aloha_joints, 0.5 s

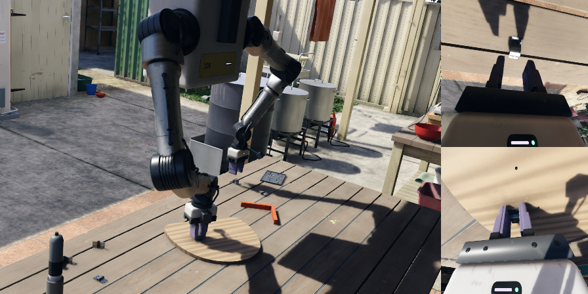R joints 29 21 -114 99 20 -69 -45, 129 -58 31, 0 0 -100, 48 88 0, 19. L joints 15 72 -124 96 -38 -30 -48, -53 495 61, 0 1 -100, -5 -100 -1, 36. Torso joints 571. Base. Camera 885 -1315 801, -47 83 -30, 84 53 13
[0.258, 1.255, -2.168, 1.678, -0.656, -0.527, -0.845, 0.39, 0.504, 0.367, -1.991, 1.721, 0.345, -1.211, -0.781, 0.20, 0.571, 0.000, 0.000, 0.000]

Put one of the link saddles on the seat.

[0.258, 1.255, -2.168, 1.678, -0.656, -0.527, -0.844, 0.39, 0.500, 0.363, -1.991, 1.705, 0.344, -1.201, -0.784, 0.00, 0.571, 0.000, 0.000, 0.000]
